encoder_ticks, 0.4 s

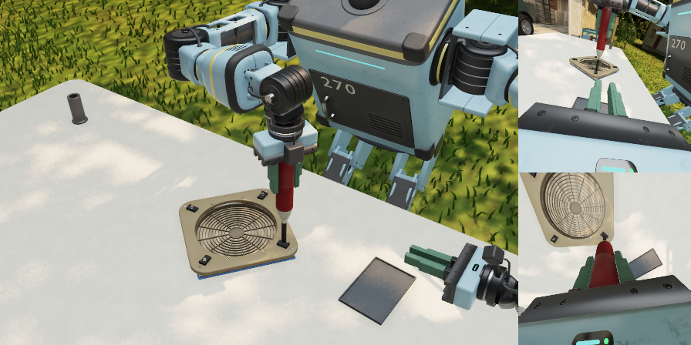R joints 123 7 -84 89 94 -97 22, 474 33 199, 0 -1 -100, -87 49 0, 36. L joints 118 71 -122 89 6 72 -124, 451 302 136, 0 -100 -9, -100 0 0, 13. Torso joints 375. Base. Camera 1142 477 837, -63 -48 -61, -59 81 -2
3449,2128,1092,3056,3114,946,2294,36,3387,2861,656,3064,2114,2872,636,13,375,0,0,2048

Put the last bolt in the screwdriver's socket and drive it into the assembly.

3443,2129,1084,3057,3110,954,2293,26,3370,2862,676,3062,2107,2872,641,13,376,0,0,2048
